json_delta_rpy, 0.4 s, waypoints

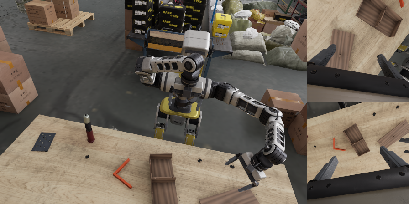R 402 3 513, -1 1 -100, 0 100 1, 110. L 534 285 271, 4 -44 -90, -86 -47 19, 110. Base. Camera 1078 -28 1077, -75 -12 -65, -21 98 7

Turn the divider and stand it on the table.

{"right": {"position": {"x": 0.1, "y": 0.1, "z": -0.2}}, "left": {"position": {"x": 4.6, "y": 66.6, "z": 19.6}, "rotation": {"roll": 25.6, "pitch": 2.2, "yaw": -1.9}}, "base": {"forward": -0.1, "left": 0.0, "turn_left": 0.0}}
